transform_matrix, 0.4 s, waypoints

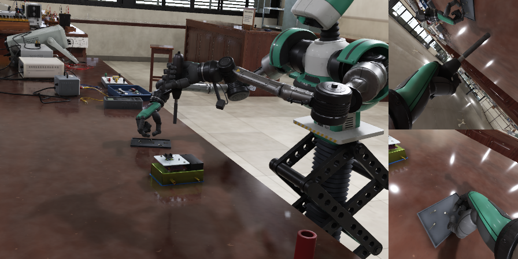R 579 -296 20, -12 31 -94, 97 26 -4, 1, tips 17 35 107, 18 59 108, 7 43 74, -10 40 66, -21 39 59. L 654 -24 283, 99 -8 -11, 10 97 22, 0, tips 36 -63 103, 20 -36 70, 5 -35 70, -9 -30 67, -21 -28 66. Base. Camera 1106 1400 540, -37 -89 -26, -93 36 8
right matrix: -0.230 0.966 -0.120 0.579 0.915 0.256 0.311 -0.296 0.331 -0.038 -0.943 0.020; gripper: 0.001; thumb: 0.017 0.035 0.107; index: 0.018 0.059 0.108; middle: 0.007 0.043 0.074; ring: -0.010 0.040 0.066; little: -0.021 0.039 0.059
left matrix: -0.089 0.100 0.991 0.654 0.225 0.971 -0.078 -0.024 -0.970 0.216 -0.109 0.283; gripper: 0.000; thumb: 0.036 -0.063 0.103; index: 0.020 -0.036 0.070; middle: 0.005 -0.035 0.070; ring: -0.009 -0.030 0.067; little: -0.021 -0.028 0.066
base: 0.000 0.000 0.000

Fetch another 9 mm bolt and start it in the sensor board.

right matrix: -0.230 0.966 -0.119 0.578 0.915 0.256 0.311 -0.295 0.331 -0.038 -0.943 0.020; gripper: 0.002; middle: 0.007 0.043 0.073
left matrix: -0.093 0.103 0.990 0.653 0.224 0.971 -0.080 -0.108 -0.970 0.215 -0.113 0.314; thumb: 0.034 -0.065 0.102; index: 0.021 -0.043 0.056; middle: 0.006 -0.045 0.056; ring: -0.010 -0.040 0.050; little: -0.023 -0.040 0.048
